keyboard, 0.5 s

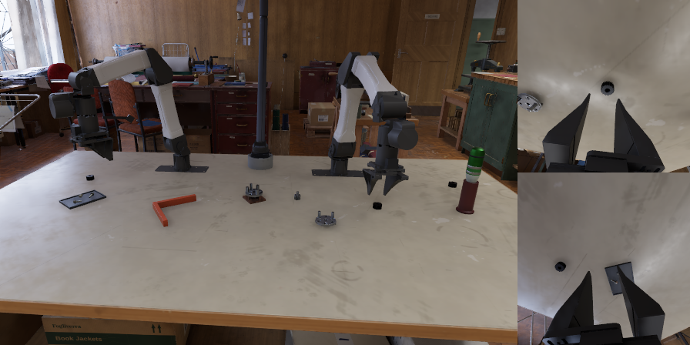R -499 363 1143, 0 100 -2, 71 -1 -70, 44. L 349 423 986, -3 99 -15, 100 4 3, 44. Camera 476, 0 35 94, 100 0 0

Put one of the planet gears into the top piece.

R> a73 f37 w61 e18
